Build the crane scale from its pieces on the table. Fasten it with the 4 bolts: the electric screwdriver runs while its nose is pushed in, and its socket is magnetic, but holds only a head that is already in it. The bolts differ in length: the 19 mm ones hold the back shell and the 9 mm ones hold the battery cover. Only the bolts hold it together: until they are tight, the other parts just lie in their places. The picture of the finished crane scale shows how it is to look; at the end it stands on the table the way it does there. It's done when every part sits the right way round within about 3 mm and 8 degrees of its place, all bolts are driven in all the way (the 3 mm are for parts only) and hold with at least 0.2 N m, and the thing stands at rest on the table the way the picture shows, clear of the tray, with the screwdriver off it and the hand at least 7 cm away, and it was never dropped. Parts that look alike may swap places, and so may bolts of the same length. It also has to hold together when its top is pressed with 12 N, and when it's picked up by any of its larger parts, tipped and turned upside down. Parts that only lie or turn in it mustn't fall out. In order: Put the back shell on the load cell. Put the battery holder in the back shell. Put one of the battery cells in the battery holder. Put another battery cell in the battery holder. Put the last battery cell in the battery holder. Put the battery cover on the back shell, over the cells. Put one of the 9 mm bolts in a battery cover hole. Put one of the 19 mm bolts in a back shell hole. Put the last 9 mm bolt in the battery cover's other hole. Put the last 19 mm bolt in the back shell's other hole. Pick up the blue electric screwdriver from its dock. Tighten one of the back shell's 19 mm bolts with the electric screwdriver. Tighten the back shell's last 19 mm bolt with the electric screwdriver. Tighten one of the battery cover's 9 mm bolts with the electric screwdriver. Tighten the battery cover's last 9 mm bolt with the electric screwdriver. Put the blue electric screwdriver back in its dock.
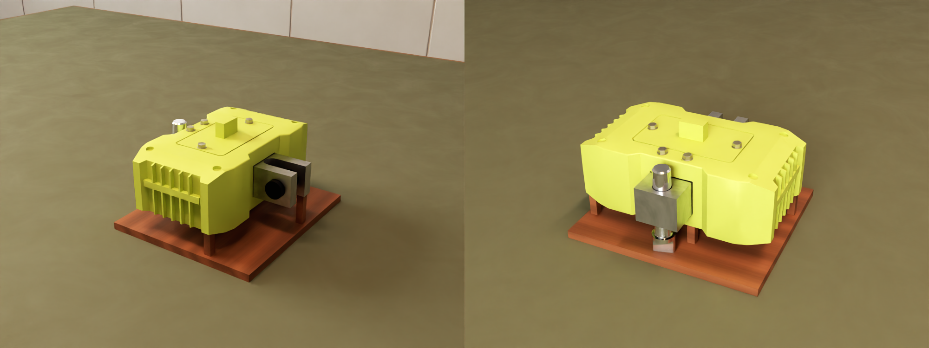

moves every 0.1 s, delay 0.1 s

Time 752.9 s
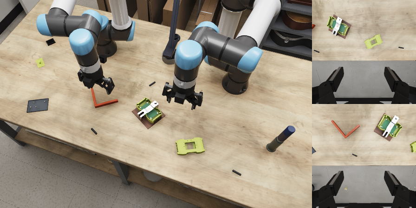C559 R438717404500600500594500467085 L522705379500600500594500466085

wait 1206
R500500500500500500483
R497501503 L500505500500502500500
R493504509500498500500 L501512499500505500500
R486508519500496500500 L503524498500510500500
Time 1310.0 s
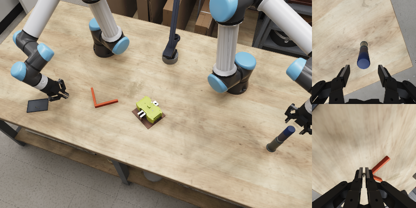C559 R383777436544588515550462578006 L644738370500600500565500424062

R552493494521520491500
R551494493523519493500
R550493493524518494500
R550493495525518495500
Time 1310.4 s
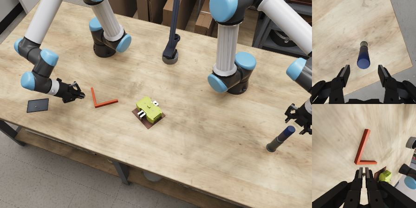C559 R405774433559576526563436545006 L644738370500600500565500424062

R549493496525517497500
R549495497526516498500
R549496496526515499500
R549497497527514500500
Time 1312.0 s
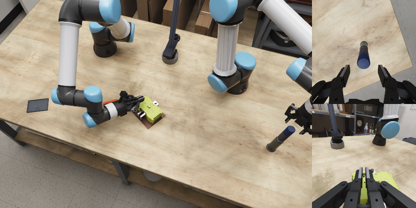C559 R480773427580524555559492419006 L644738370500600500565500424062

R502514500
R501507500500500500500
R500501500
hold
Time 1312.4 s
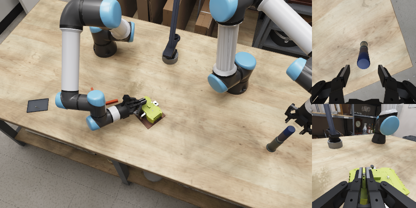C559 R481778426580523555558493419006 L644738371500600500565500424062

hold
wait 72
R500501499500499502500
R500503499501498503500
R500504500
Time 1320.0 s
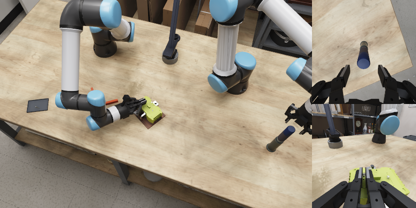C559 R481778426579525556559494419006 L644738370500600500565500424062

R500504500
R500503500
R500503500
R500503500
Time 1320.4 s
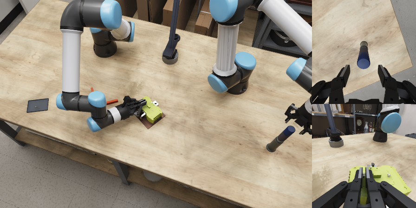C559 R481780426579525557559495420006 L644738371500600500565500424062

R500503500
hold
hold
hold
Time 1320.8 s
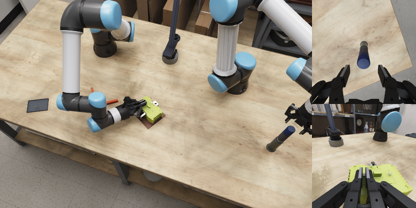C559 R481781426579525557559495420006 L644738370500600500565500424062

hold
hold
hold
hold
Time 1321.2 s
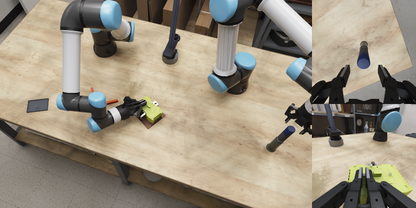C559 R481781426579525557559495420006 L644738370500600500565500424062

hold
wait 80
R500500500500500500514
R500500500500500500505
hold
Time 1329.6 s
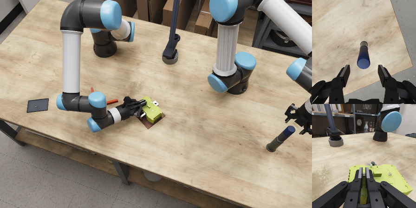C559 R481781426579525557559495420019 L644738370500600500565500424062

hold
R499498499
R497492497
R492485495497499499505
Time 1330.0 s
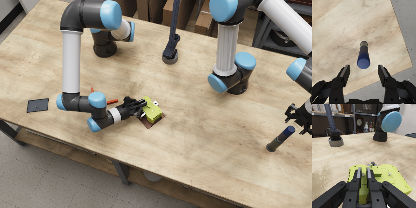C559 R481780426579525557559495420011 L644738370500600500565500424062

R486478493490498498500
R478478493484497496500
R467486497479495494500
R456495502475494494500
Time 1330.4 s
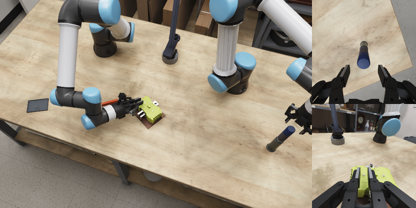C559 R473771423578531554562479424016 L644738370500600500565500424062

R451499503473493494500
R450500503473491495500
R448500504472490497500
R446500504472489498500
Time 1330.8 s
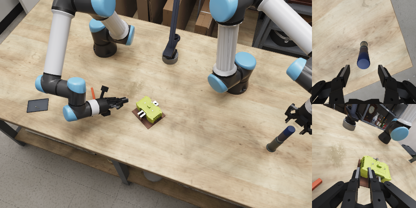C559 R451771425575546547566446447016 L644738370500600500565501424062

R446501503473489499500
R445502502474488500500
R446501502474487501500
R446501502475486502500
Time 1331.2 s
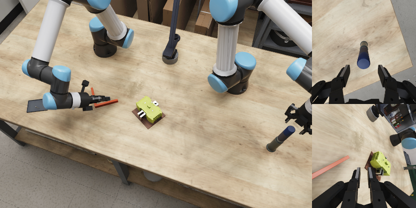C559 R428771426570561537570431483016 L644738370500600500565501424062

R445502502476485504500
R447504502477485505500
R446505502477485506500
R446506502479485507500
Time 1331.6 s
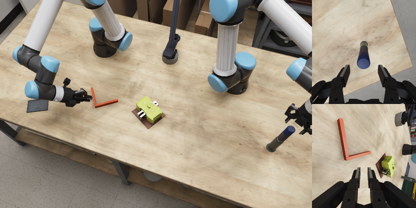C559 R404772427559576526573435524016 L644738370500600500565500424062

R447507502481484509500
R446508502483483510500
R445508502483483511500
R445508502484484511500
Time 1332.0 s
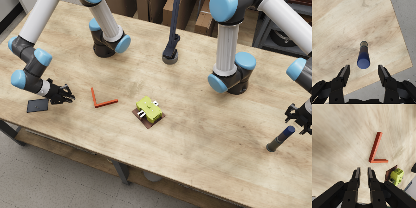C559 R381775429545588515569455556016 L644738370500600500565500424062

R444509502487483512500
R444511502489483513500
R446510502490483514500
R446510503491483514500
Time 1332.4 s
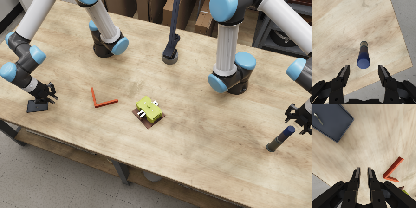C559 R357779430526596506558479579016 L644738370500600500565500424062

R444510502493483515500
R447513502495485514500
R455518502497487512500
R469521502498491509500
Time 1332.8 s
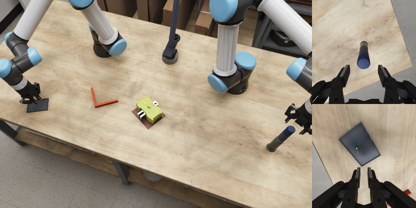C559 R333784431506600501540496592016 L644738371500600500565500424062

R484520501
R495515500499499503500
R499508499
R500503499
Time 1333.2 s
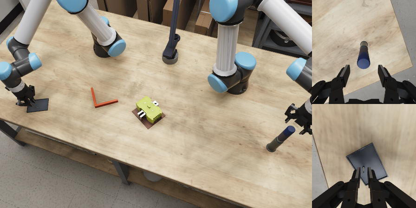C559 R327791432500600500534500594016 L644738370500600500565500424062

hold
hold
hold
hold
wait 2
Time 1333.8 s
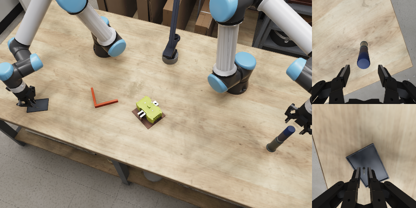C559 R327791432500600500534500594016 L644738370500600500565500424062

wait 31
R500500500500500500496
R500503500
R500506500
R500511500
R500513500
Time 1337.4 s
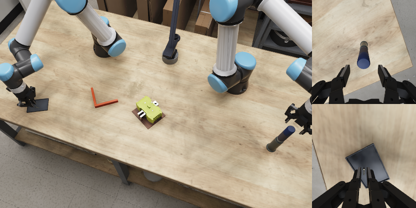C559 R327793431500600500534500594012 L644738370500600500565500424062

R501513501
R500509500
hold
hold
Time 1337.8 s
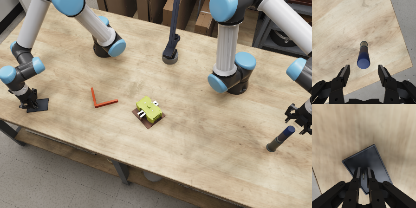C559 R327797432500600500534500594012 L644738370500600500565500424062

hold
R500501500500500500497
R500501500500500500497
R500501500500500500495
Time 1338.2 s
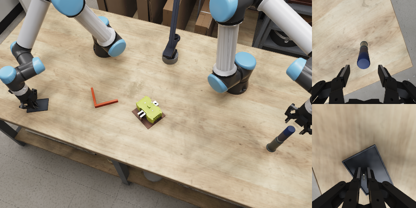C559 R327798432500600500534500594008 L644738370500600500565500424062

hold
hold
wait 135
R500499500
R500493500
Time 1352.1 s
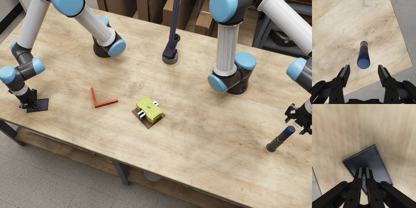C559 R327798432500600500534500594006 L644738370500600500565500424062

R500484500501501499500
R503474500502504496500
R510471499503507492500
R525477498504509490500
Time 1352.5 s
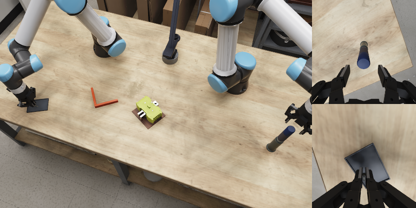C559 R328790432503600501538497592006 L644738370500600500565500424062

R540485497505510488500
R549488497506512487500
R552488498508513487500
R554489497510513487500
